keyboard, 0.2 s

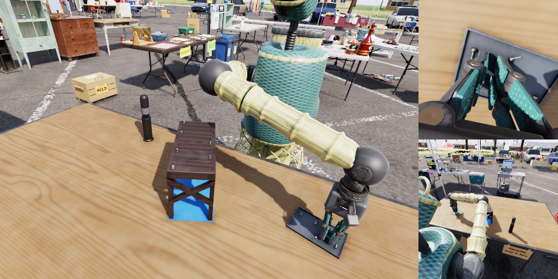R 364 536 400, -2 100 -2, -79 0 62, 12. Base. Camera 564, 3 53 85, 100 -5 0

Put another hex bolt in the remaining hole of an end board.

> d1 f6 x1
